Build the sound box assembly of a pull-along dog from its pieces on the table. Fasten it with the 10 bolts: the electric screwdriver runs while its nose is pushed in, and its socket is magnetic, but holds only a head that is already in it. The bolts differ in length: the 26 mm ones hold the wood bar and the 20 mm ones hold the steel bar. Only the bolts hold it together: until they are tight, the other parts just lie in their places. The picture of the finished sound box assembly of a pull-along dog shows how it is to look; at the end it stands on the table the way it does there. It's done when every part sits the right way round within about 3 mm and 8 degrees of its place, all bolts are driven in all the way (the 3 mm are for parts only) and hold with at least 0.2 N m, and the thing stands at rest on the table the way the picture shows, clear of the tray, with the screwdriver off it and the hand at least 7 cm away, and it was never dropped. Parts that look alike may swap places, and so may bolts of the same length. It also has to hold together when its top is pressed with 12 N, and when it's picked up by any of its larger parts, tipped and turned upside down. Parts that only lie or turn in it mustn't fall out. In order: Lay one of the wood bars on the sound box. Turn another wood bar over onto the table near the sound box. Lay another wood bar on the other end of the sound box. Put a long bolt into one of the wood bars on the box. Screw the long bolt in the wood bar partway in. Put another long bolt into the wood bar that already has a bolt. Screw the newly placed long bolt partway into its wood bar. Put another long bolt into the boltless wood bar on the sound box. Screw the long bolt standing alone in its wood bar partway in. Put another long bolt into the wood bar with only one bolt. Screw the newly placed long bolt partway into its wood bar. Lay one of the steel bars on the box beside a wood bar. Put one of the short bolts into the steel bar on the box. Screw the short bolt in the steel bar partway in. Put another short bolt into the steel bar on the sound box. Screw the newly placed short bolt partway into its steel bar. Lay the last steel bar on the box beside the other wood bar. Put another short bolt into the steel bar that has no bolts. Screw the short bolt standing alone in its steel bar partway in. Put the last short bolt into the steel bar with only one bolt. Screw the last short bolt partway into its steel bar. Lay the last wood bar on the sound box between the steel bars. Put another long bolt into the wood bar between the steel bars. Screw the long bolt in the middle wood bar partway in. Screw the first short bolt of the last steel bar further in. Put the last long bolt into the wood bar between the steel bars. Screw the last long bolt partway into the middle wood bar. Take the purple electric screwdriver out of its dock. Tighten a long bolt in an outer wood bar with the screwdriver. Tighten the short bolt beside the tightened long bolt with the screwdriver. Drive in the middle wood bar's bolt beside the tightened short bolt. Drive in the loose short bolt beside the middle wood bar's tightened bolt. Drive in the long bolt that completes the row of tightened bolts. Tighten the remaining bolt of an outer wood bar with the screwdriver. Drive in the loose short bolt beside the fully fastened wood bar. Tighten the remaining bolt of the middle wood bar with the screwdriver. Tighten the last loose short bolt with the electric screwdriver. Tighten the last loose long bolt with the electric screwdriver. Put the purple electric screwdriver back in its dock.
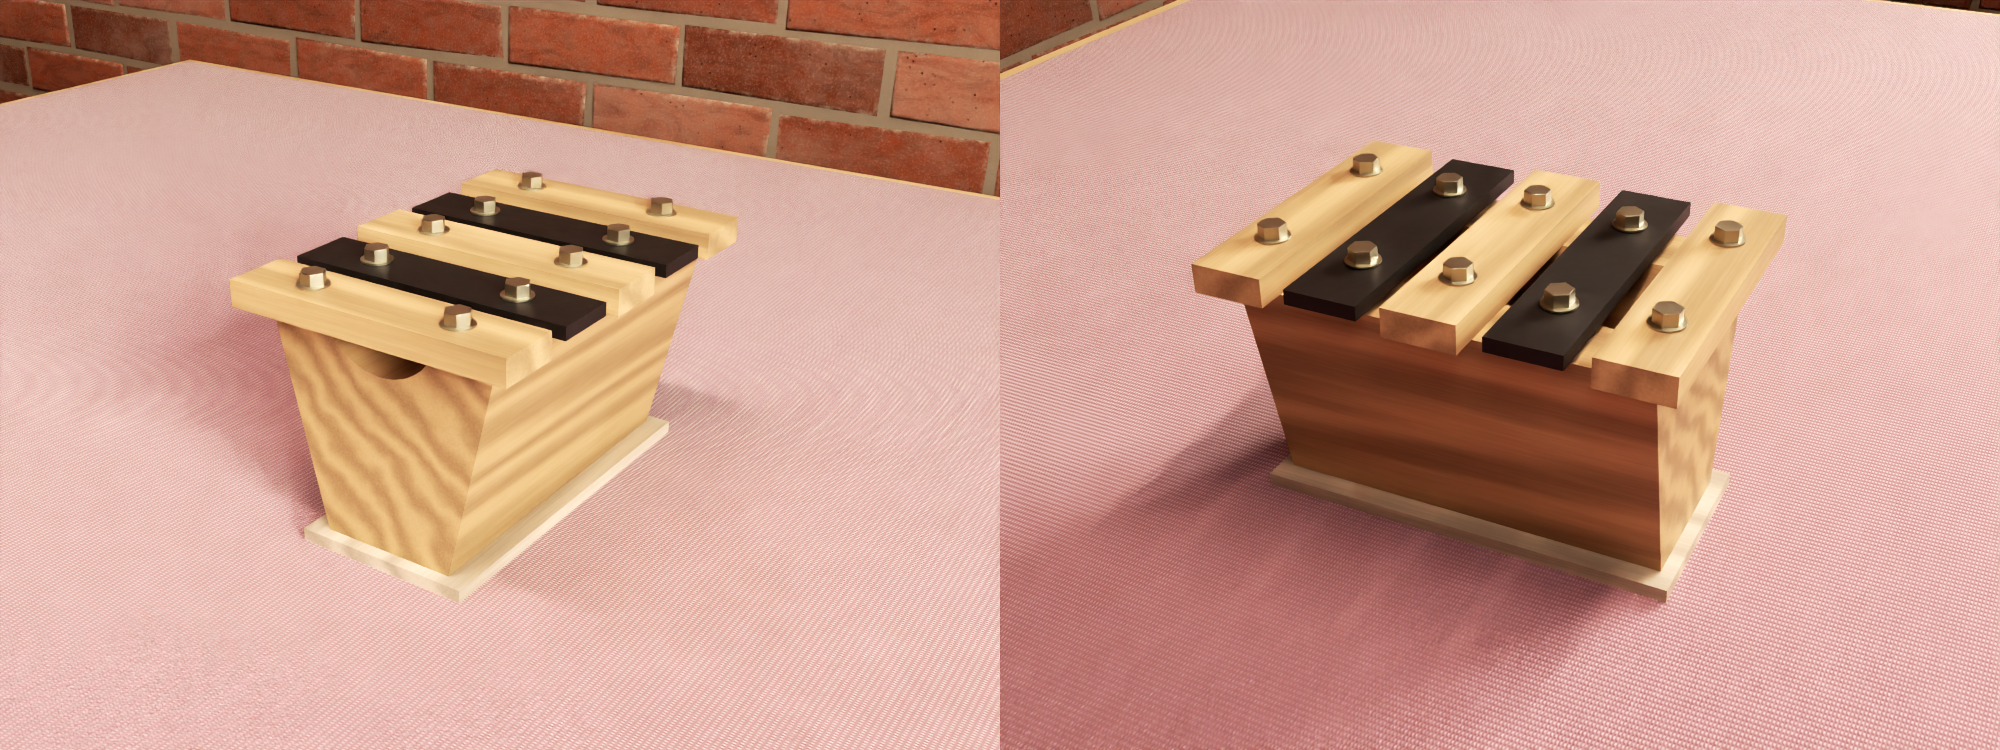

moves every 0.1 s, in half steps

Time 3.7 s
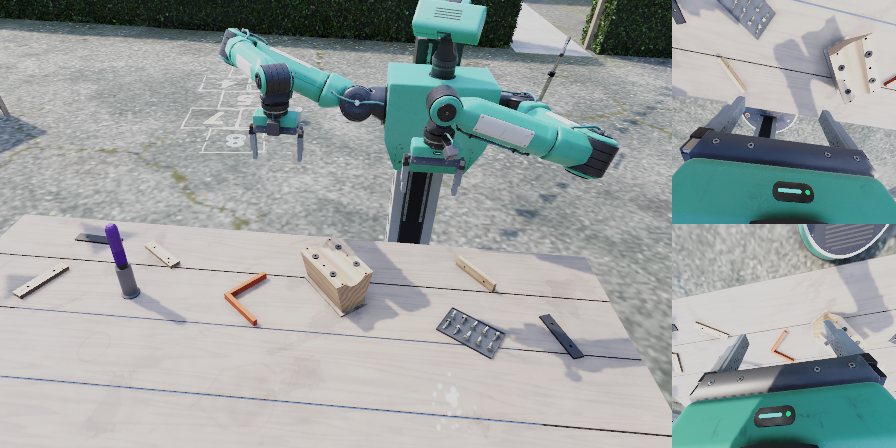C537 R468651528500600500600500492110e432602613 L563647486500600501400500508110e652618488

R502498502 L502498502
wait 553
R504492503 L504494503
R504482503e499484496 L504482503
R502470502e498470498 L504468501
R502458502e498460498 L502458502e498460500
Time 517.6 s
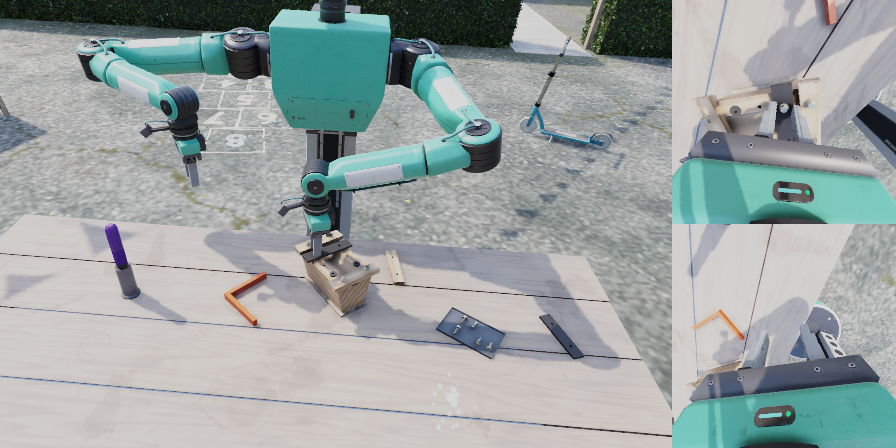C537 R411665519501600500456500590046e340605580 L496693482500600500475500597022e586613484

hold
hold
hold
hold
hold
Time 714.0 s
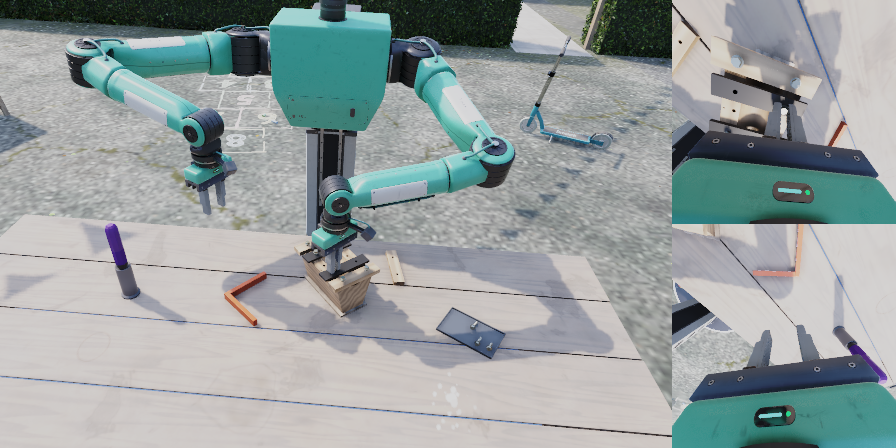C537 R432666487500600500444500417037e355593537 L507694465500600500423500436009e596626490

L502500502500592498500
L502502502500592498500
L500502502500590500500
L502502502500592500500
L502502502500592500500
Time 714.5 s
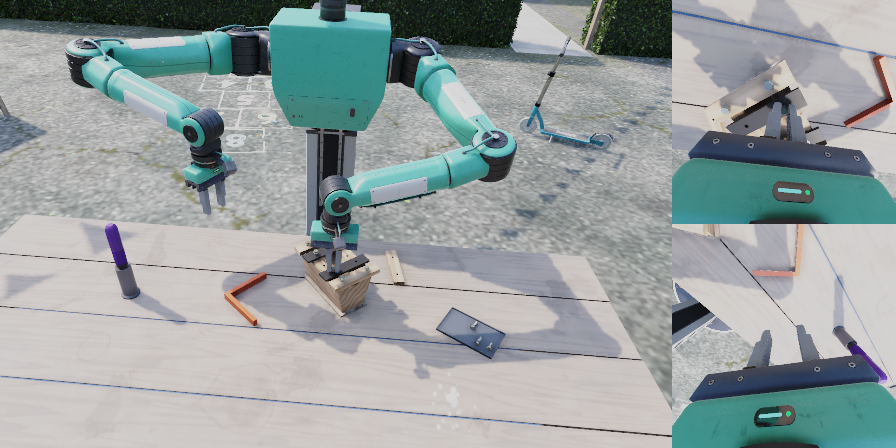C537 R432666487500600500444500417037e355593537 L507694465500600500402500517009e596621488

L500500502500592500500
L500500502500590500500
L502502502500590500500
L502502502500584500500
L502502502500550500500
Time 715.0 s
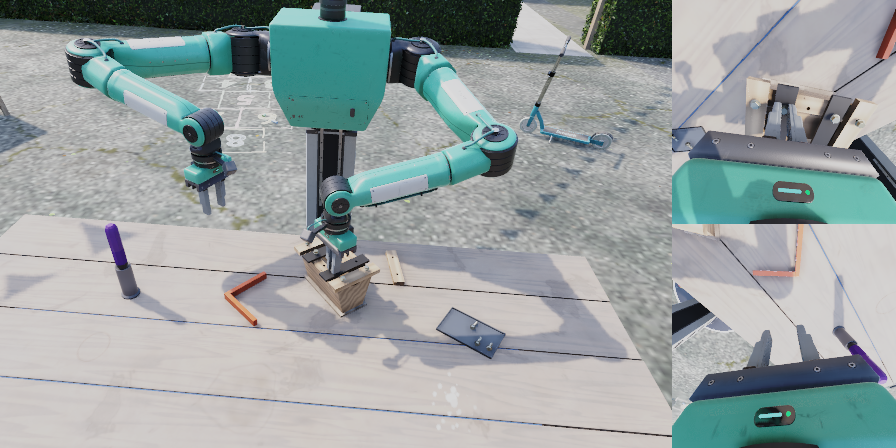C537 R432666487500600500444500417037e355593537 L507694465500600500447500585009e596617487

hold
hold
hold
L502500502e498510502
L501496504
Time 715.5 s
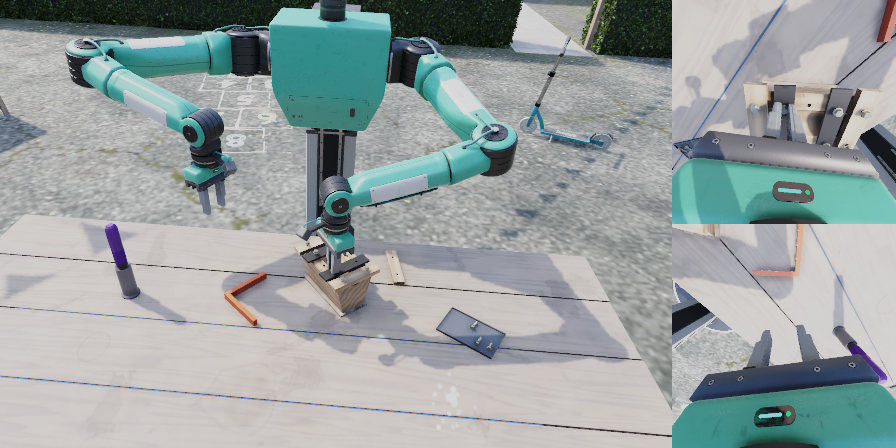C537 R432666487500600500444500417037e355593537 L507694465500600500454500589009e595617487

L501492504
hold
hold
hold
hold
hold
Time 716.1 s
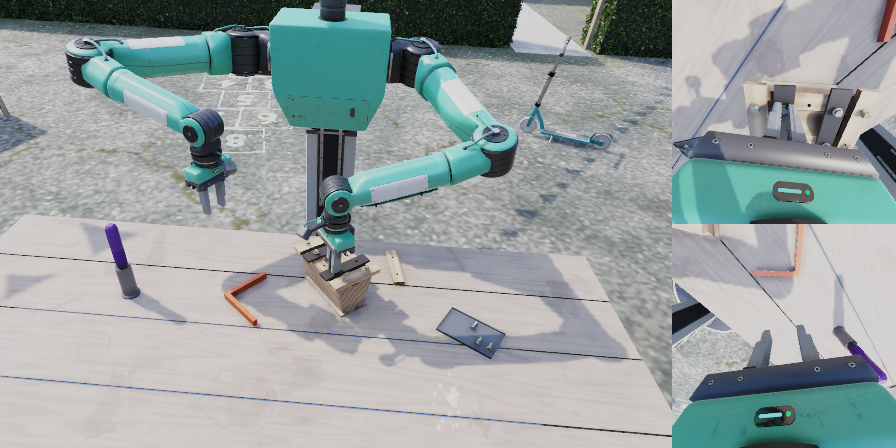C537 R432666487500600500444500417037e355593537 L508694465500600500453500588009e596618488

hold
hold
hold
hold
hold
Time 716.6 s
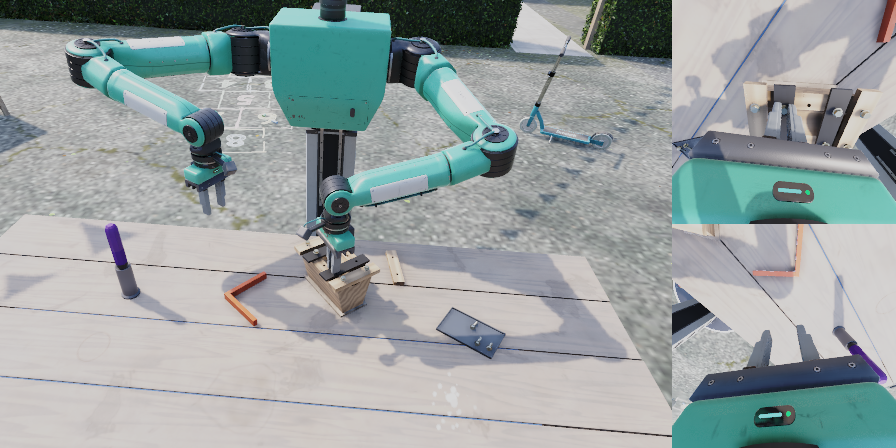C537 R432666487500600500444500417037e355593537 L507694465500600500453500588009e596618488

hold
hold
hold
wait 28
L502492502498500500513
hold
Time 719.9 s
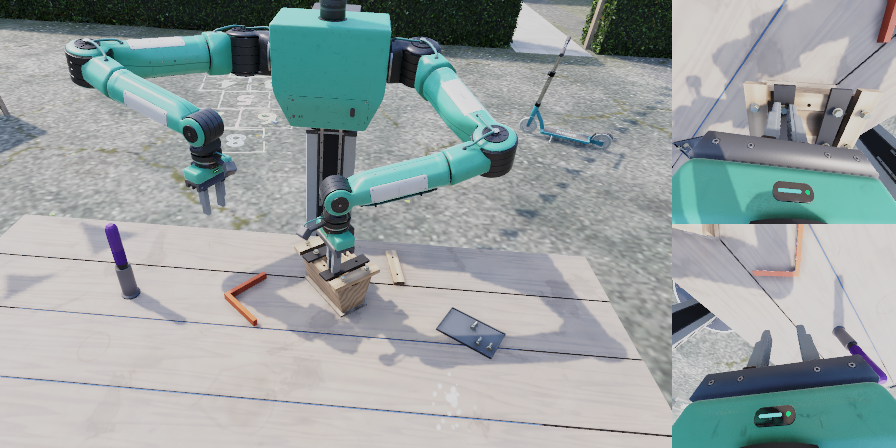C537 R432666487500600500444500417037e355593537 L507693465500600499453501588021e596618487

hold
hold
hold
hold
hold
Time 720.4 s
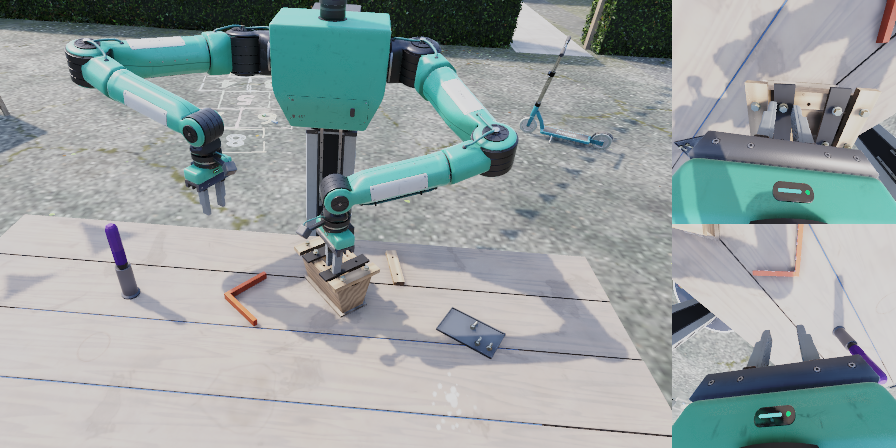C537 R432666487500600500444500417037e355593537 L507693465500600499453500588022e596617487

hold
hold
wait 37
L502494500
L502486500
L502474500500494500500
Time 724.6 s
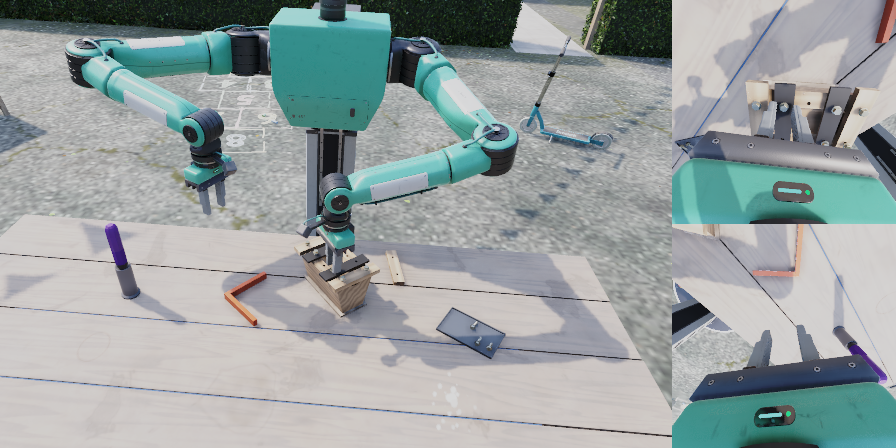C537 R432666487500600500444500417037e355593537 L507692465500600499453501588022e596617487

L504464499500484500500
L515460497500464498500
L525462495501446494500
L534472490502436492500
L539482489502430492500
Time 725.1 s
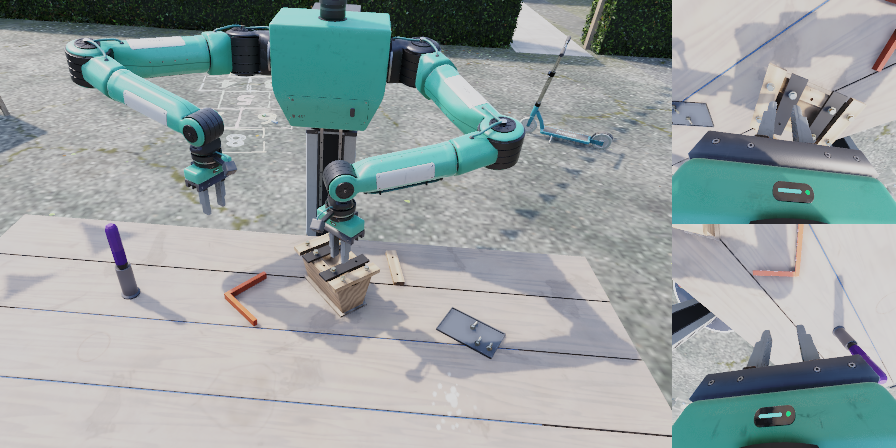C537 R432666487500600500444500417037e355593537 L512683463504600501423503564022e599613488

L539488489499426494500
L539492489500426492500
L541494488500426492500
L541494486500426492500
L541494486500424492500
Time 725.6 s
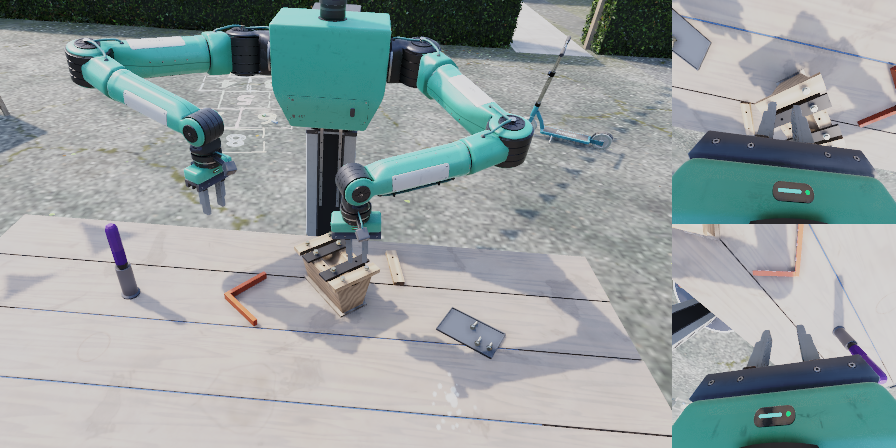C537 R432666487500600500444500417037e355593537 L523681460510599505400510499022e604612490

L541494489498426491500
L540496491496426491500
L540498491496426491500
L540498491494426489500
L540498491494426489500
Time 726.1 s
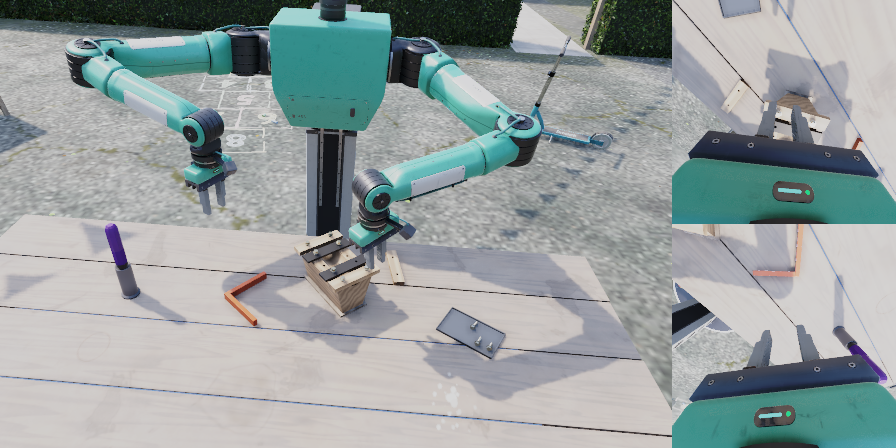C537 R432666487500600500444500417037e355593537 L533680456513599510426517435022e609613492

L539500489492426488500
L539504489492426486500
L537506489492428486500e506498501
L537506487490428486503
L540504485489426484500
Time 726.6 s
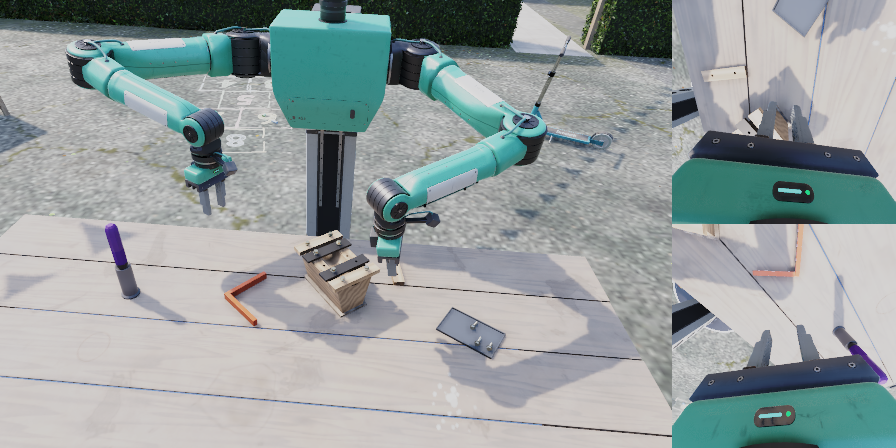C537 R432666487500600500444500417037e355594537 L543682453517598514487516402025e613613494

L539506487489428484496
L539510489489428484500
L539508489489428482500
L539508489491428482500
L539508489489428482500
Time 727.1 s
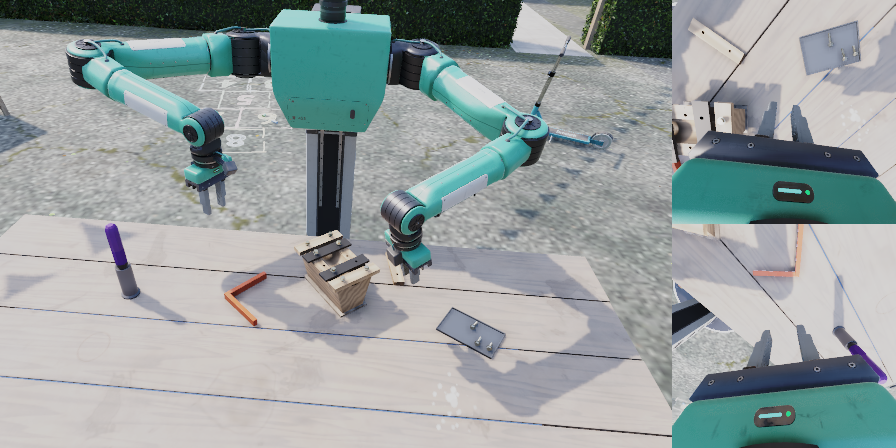C537 R432665487500600500444500417037e355594537 L554684449523596519554503416021e614614495

L541508489489430482500
L540508491490430480500
L538510491488428479500
L538512491486428479500
L538514491486430479500
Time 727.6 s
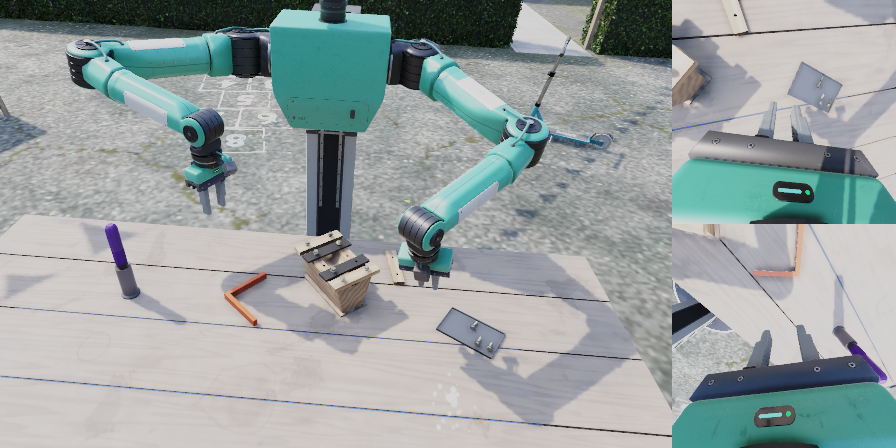C537 R432666487500600500444500417037e355594537 L564687446526593525593482469021e616616496

L538516491486430479503
L537514489486430479500
L539512487486430477496
L537512487486430477500
L537514489485430475500
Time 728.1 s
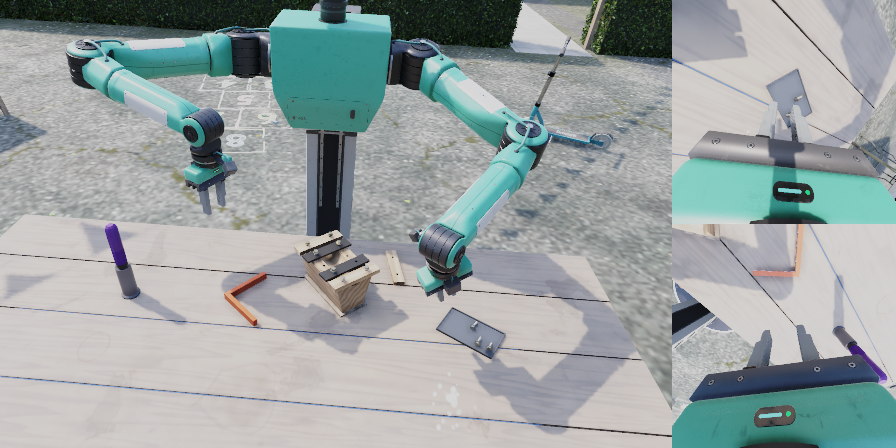C537 R432666487500600500444500417037e355594537 L575691442527591531586463535020e616619497

L538518491483430474500e490504498
L538520491483432474500
L538520491483432472500
L536520491485434473500
L537518487483434470500
